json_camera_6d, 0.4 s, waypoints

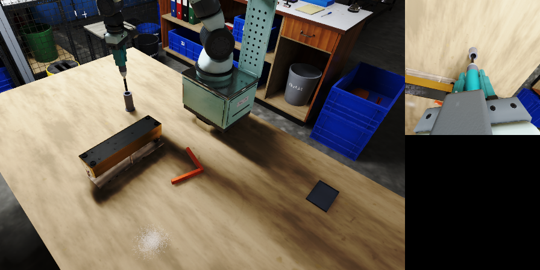R -342 -312 1085, -4 73 68, 22 -66 72, 32. Camera 790, 4 -73 -68
{"arm": {"position": [-0.342, -0.312, 1.085], "rotation": [-0.973, -0.185, 0.135, 0.225, -0.659, 0.718], "gripper": 0.032}}

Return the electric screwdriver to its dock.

{"arm": {"position": [-0.343, -0.278, 1.125], "rotation": [-0.973, -0.187, 0.137, 0.228, -0.660, 0.716], "gripper": 0.001}}
